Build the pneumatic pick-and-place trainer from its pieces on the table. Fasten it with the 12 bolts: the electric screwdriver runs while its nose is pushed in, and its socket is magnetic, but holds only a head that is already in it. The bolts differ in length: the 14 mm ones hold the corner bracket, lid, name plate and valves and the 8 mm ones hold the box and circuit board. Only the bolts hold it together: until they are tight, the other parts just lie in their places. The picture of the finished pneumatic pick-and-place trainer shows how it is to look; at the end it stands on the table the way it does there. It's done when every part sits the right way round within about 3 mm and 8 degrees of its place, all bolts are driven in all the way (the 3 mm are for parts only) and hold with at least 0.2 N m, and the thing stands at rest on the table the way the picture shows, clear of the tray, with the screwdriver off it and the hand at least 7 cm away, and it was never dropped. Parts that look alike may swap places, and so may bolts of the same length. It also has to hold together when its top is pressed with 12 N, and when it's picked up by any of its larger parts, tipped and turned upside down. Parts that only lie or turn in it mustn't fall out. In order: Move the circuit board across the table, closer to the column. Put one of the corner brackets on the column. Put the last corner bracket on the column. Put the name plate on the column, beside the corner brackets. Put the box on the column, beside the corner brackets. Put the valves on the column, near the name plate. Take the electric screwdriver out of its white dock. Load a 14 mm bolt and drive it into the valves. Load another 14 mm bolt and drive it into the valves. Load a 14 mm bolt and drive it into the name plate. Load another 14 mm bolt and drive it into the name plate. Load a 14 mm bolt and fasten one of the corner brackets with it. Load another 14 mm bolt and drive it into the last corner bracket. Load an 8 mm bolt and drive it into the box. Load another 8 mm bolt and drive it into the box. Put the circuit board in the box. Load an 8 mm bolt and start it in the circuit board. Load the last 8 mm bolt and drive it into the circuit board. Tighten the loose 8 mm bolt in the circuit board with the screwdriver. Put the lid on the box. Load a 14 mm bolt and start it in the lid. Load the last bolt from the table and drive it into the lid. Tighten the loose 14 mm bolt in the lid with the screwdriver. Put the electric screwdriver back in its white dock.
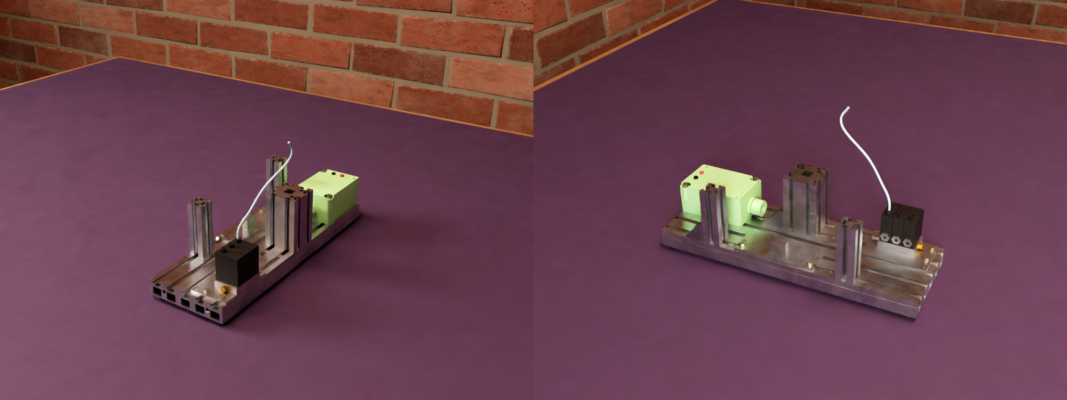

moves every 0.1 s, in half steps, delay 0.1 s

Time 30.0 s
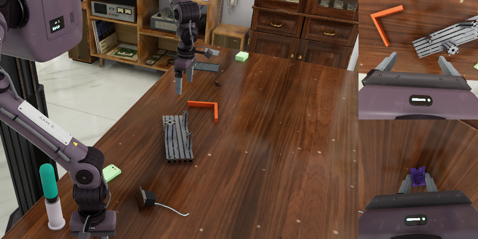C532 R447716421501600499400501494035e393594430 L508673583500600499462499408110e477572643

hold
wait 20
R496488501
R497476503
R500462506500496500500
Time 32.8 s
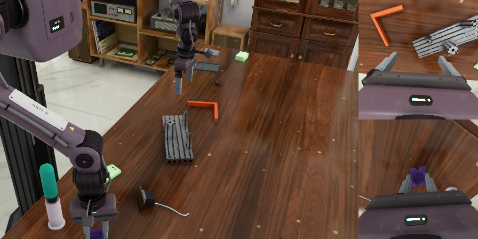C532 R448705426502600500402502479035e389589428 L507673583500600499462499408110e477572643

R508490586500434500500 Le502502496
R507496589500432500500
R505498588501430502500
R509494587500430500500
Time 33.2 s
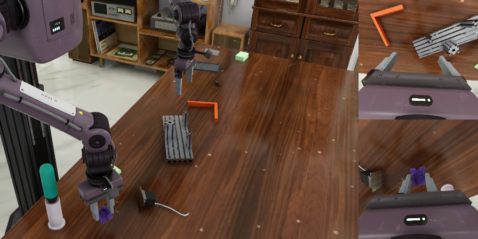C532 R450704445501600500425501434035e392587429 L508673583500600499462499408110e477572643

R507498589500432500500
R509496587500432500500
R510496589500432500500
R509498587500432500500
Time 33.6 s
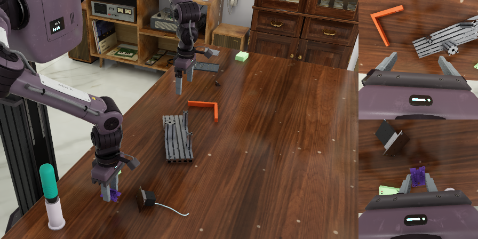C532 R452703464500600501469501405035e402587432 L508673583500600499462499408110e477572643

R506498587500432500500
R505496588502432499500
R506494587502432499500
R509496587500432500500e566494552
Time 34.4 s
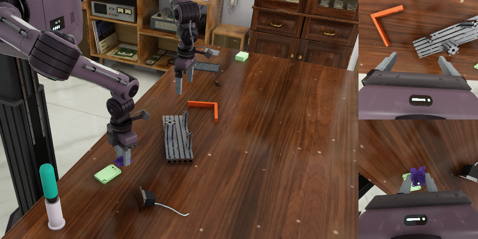C532 R457702504499600500569501427035e427586451 L508673583500600499462499408110e477571642

R508496583502432499500
R508496583500430500500
R508496586500432500500
R508504577500438500500
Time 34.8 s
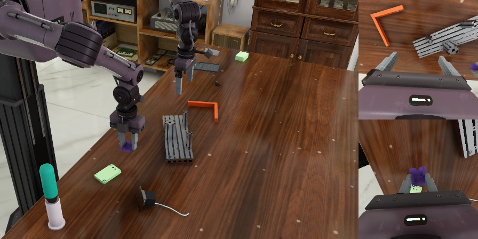C532 R460701523499600500596501473035e438585466 L508673583500600499462499408110e477571643

R508516562500448500500
R504530539503464500500
R502540517502482499500e503540521
R501538504e495546507
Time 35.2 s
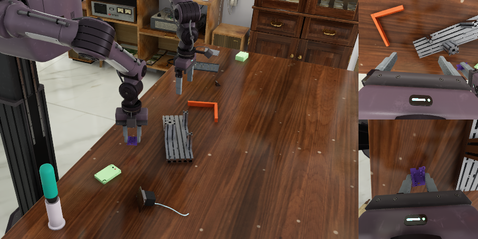C532 R461706535499600500600501507035e443587480 L508673583500600499462499407110e477571642

R499530498e494538502
R500516497500500500500
hold
hold
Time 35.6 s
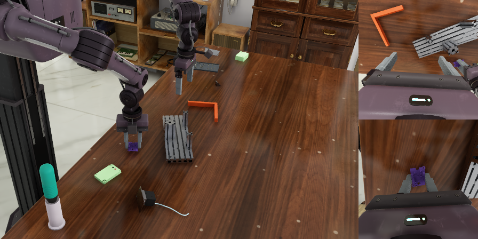C532 R462712535499600500600501508035e442594481 L508673583500600499462499408110e478571642

hold
hold
hold
hold
R497500500
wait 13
R497502497
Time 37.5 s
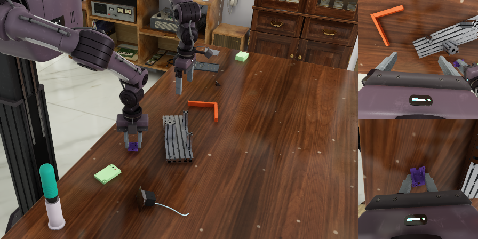C532 R462712535499600499600501508035e442594481 L508673583500600499462499408110e477571642

R499508496e495518494
R500512497
R499512498e493522495
R497508500
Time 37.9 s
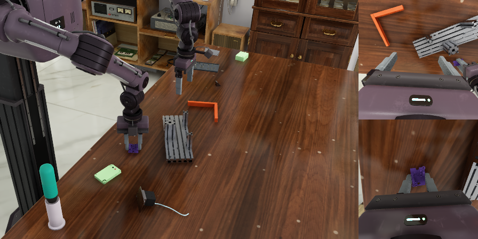C532 R462714535499600500600501508035e442597481 L508673583500600499462499408110e477571642

R497506497
R499504498
R497504500
hold
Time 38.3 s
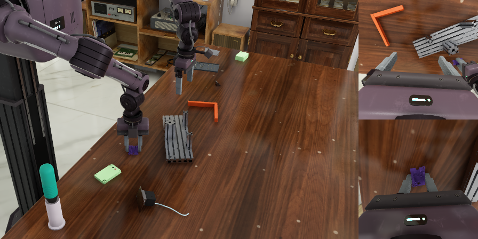C532 R462716535499600499600502508035e441599480 L508673583500600499462499408110e477571642

hold
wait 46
R496500498502500499514
R496500498502500499506
hold
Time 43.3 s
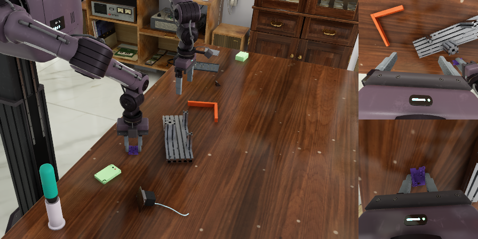C532 R462716535499600500600501508035e441599480 L508673583500600499462499408110e477571642

hold
hold
hold
R500498500 L497500500500500500460
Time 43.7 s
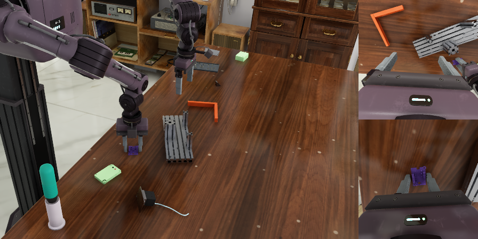C532 R461716535499600500600501508041e441599480 L508673583500600499462499408110e477571642

R502488499 L500502506497494500460
R500474497 L503506516493486501460
R497458490499506498500 L506512532489472502500
R496448477499514498500 L509518545483458504500
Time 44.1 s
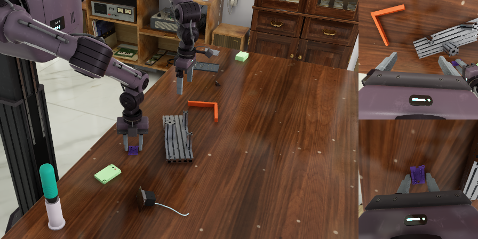C532 R462713534499600500600501508041e441598479 L508674585500600497467497406110e476572645

R494448450500532500500 L514524556478448508460
R492454423501552502500 L519528562477442510460
R490460406501562502500 L521530564478442514464
R491464400498564501500 L521530564477442517500
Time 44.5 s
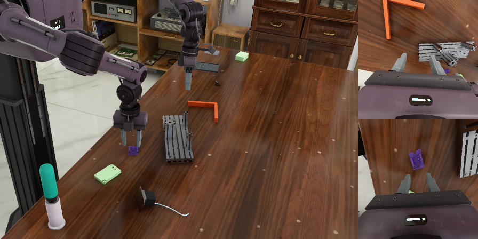C532 R461702524499600500599501484041e437591466 L512680597498598481505481402053e467578658

R492466402498564501500 L519528565476442518500
R490468403500564500500 L519526568476444521500
R490466408500564500500 L519526568477446525500
R487466408498564501500 L519526565478446530500
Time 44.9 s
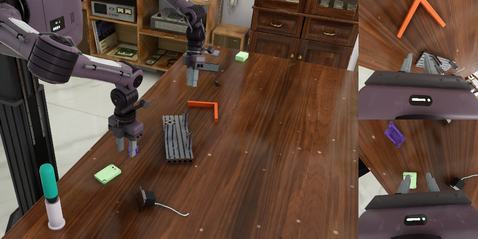C532 R460695502499600501579501438041e424587448 L517686612497592462549469419031e460582664

R489468407500564500500 L519526562479448531500
R490468403500564500500 L518528561479450531500
R490466403500564500500 L518528561479450534500
R492466404498564501500 L518526561480454535500
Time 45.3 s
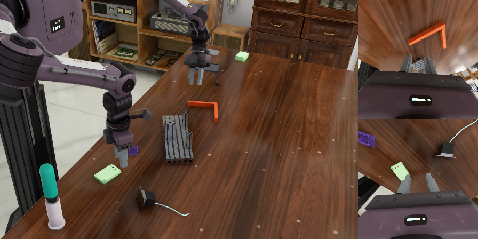C532 R457687481500600501539501408041e409584436 L522693626494583445583474451031e462588662

R490466406498564501500 L516520555483460533500
R490468408500564500500 L515514545487468527500
R488472415500556500500e457486484 L508510530491478521500
R490476427500546500500 L502506517495488512500
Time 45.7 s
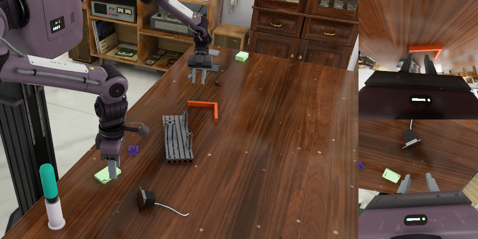C532 R456680460500600501490501400041e395581429 L526698639493573432598493482031e469600651

R493482448500532500500 L499500508497494505500
R494488468498520501500
R495494485498510501500
L499498498
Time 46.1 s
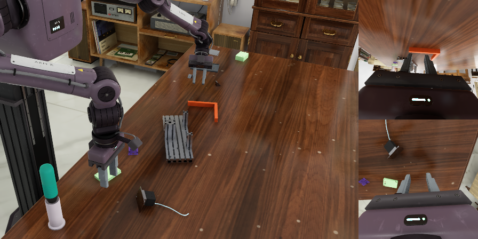C532 R454676448500600501464501407041e389579428 L526699641492571430599499488031e470606647

hold
hold
hold
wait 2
B498503500
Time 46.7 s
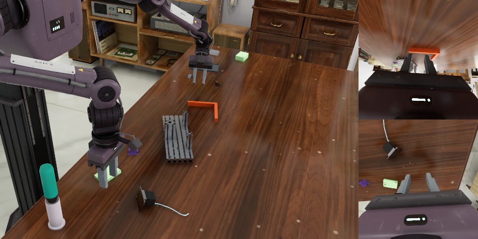C532 R454676448500600501463500407041e389579428 L527699641492571430599499488031e470606647

B493511500
B486524500
R497494505499500498500 B479536500
B474544500
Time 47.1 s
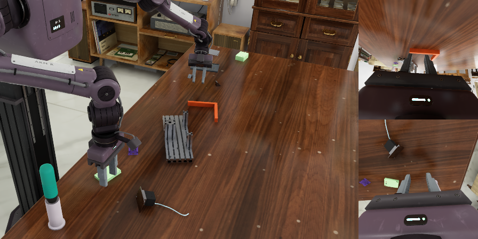C532 R453677452499600501463501407041e388579434 L526699645492572431599499488031e469606653

B472548500
B472548500
B475543500
B480533500
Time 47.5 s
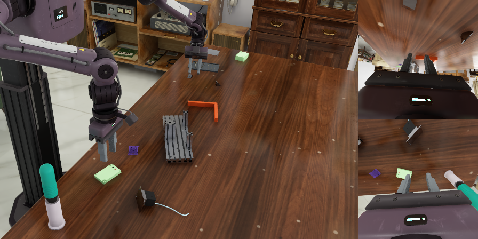C532 R449675478500600500463500407041e384579457 L522699671492571430599499488031e465606676

B488521500
B495508500
hold
hold
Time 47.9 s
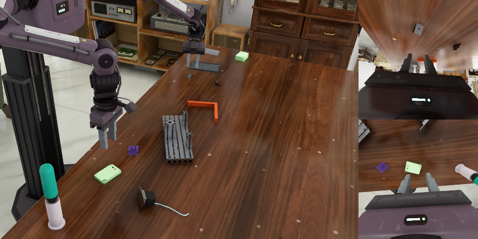C532 R448675489500600500463500407041e382580469 L520699683492571430599498488031e464605688

hold
R497494508
hold
hold
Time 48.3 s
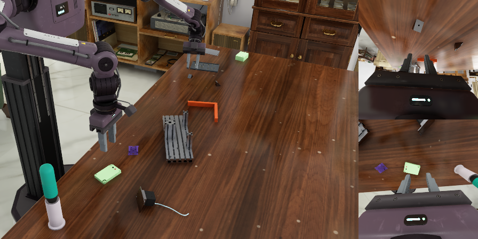C532 R448676488500600501463501407041e382579468 L520699681492571430599499488031e464606687

hold
hold
hold
hold
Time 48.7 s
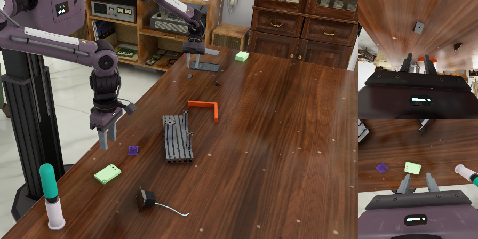C532 R448676489500600500463500407041e382579469 L520699682492571430599499488031e464606688

hold
hold
hold
hold
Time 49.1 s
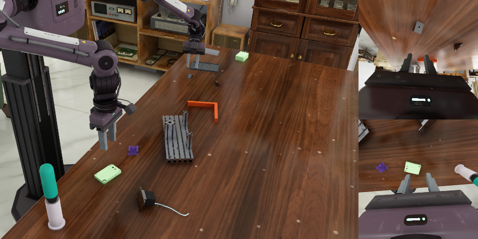C532 R448676489500600500463500407041e382579469 L520699682492571430599499488031e464606688

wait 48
L497496500502500499500
L499490498509500498500
L497482500517498498500
L497474503524498498500
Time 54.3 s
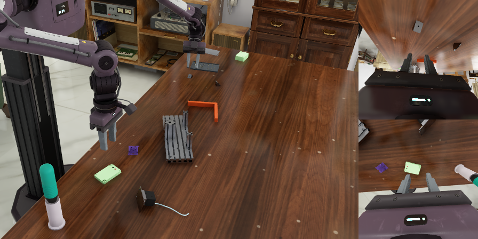C532 R448676489500600500463500407041e382579469 L521698682493574433599498488031e464603689

L497474503526496496500
L501492492516490497500
L509516477500482497500
L514542464483476499500
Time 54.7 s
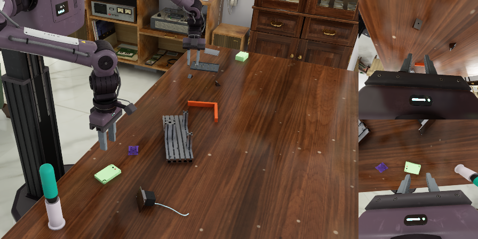C532 R447676489500600500463500407041e382579469 L521696681499583444600497494031e459593698

L515556459473472499500
L509554458476478500500
L504544462484486500500
L501530470492492499500
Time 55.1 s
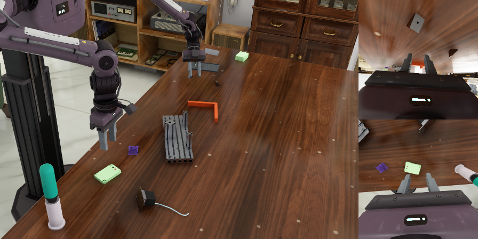C532 R448676489500600500463500407041e382579469 L525707672509573432599498511031e457604696

L497516479
L497506490
hold
hold
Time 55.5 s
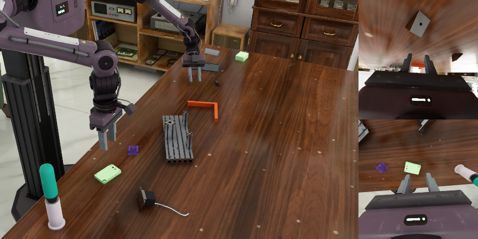C532 R448676488500600500463500407041e382579469 L525711669511571430599498514031e457609693

hold
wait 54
L495496504504502499500
L495494512510508497500
L494492526519518494500
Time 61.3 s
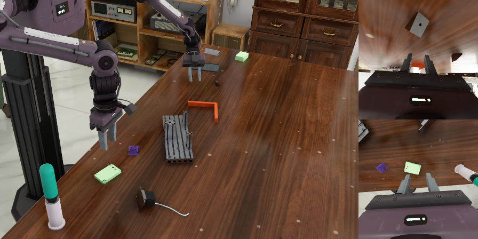C532 R448676489500600500463500407041e382579469 L525711670511572432599497512031e457609694

L490490540530530492500
L487486553539540490500
L484484561543548492500
L484486564541548496500
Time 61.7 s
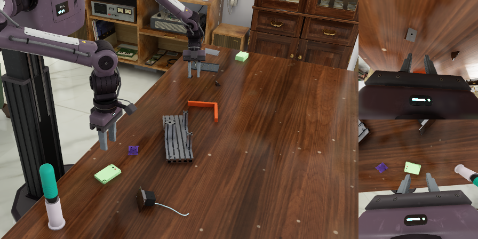C532 R448676489500600500463500407041e382579469 L523709680501587450599491486031e461601694

L486488557537544500500
L488498542530534501500
L491512523518522500500
L491520508510512499500
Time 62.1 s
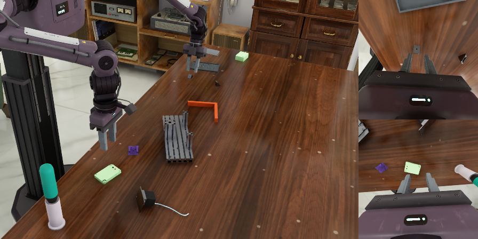C532 R448676488500600500463500407041e382579469 L521708691490596474590497456031e466595690

L492520499
L495518494
L496514495500500500500
L496508495
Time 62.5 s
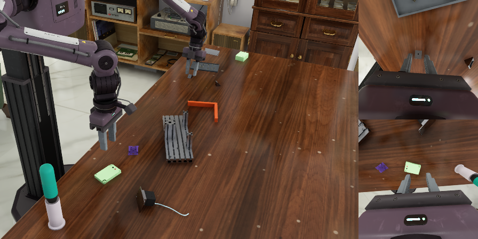C532 R448676489500600500463500407041e382579469 L520713691489597477588499453031e467598687

hold
L497498500500500500468
L497498500
hold
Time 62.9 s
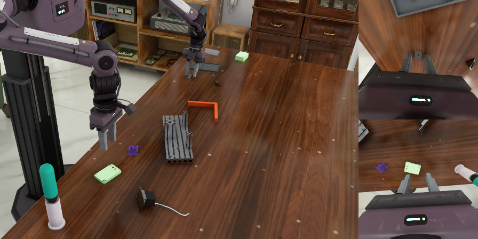C532 R448676488500600500463500407041e382579469 L520714691489597477588499453031e467599686

hold
hold
hold
hold
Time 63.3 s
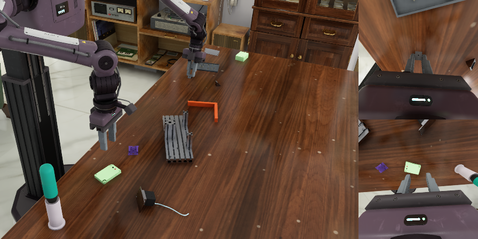C532 R448676488500600500463500407041e382579469 L520714691489597477588499453017e467599686

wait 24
R498498501502500499489 L497494500
R502496509507506496500 L497484497
R506494519513512494500 L496470495
R513488536528522489500 L494454490497500500500
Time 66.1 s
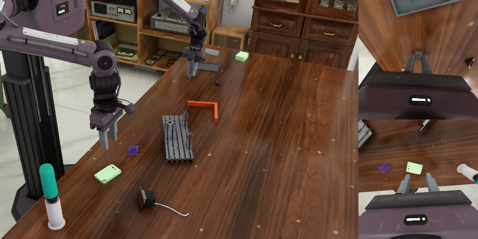C532 R449675490502600504460505408041e381580468 L520712690489597477588499453017e467598687

R520480554542532485500 L492442478493502501500
R528476563551538485500 L481442448487504503500
R530474566556540489500 L472446418480506504500
R532472568560540493500 L468456404475506505500
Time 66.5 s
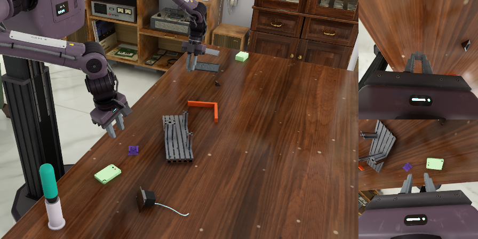C532 R454671502516593533441536428030e374582467 L517701682488595470587496451017e464590693

R532470568564538495500 L468464398474506507500
R530468566565534499500 L467464397473506505500
R529468565565532502500 L465462398473506505500
R531466563568528505500 L467462400473506505500
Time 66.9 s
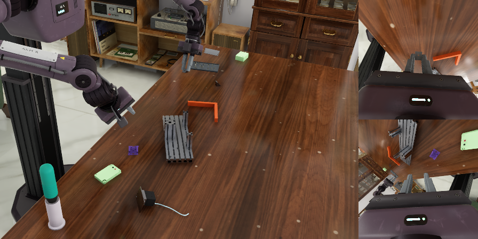C532 R461665518531569566427562470030e368587467 L510692660483587453585490449017e460587698

R529464562569524507500 L467464400473506502500
R531464563569520510500e514540507 L467464400473506502500
R529466565567514511500 L467464400473506502500
R529472565556510510500 L469462400473504502500
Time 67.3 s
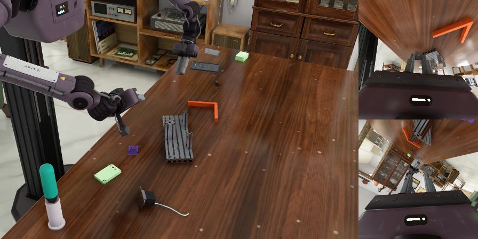C532 R469658532541532586421560516030e368595468 L503684637478575438583481447017e458587701

R526480562541508507500 L468460401471504503500
R519488547521504503500 L468462401471504503500
R512498529 L468464401472504501500e508510491
R505500515 L471464401473502499500
